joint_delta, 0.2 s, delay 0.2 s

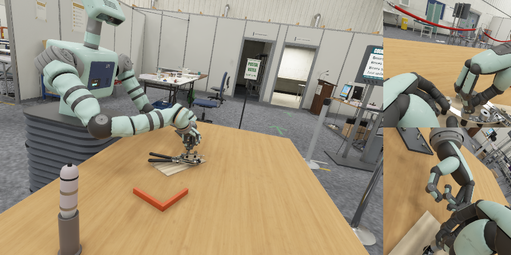R joints 57 26 -37 80 79 -78 7, 578 -36 51, 0 -1 -100, 52 85 -1, 0, tips 14 47 96, 20 46 102, 4 41 99. L joints 38 12 -9 76 87 -67 30, 574 16 55, -22 -84 -50, -97 26 0, 5, tips 15 -27 90, 15 -52 92, 5 -36 62. Torso joints 205. Base. Camera 739 -944 449, -16 94 -30, 97 21 14

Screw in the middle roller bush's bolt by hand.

R557478506360712422187515t499478509i501507504m501512506 L500500500501500500501499t500500500i500500500m500500500 B500500500
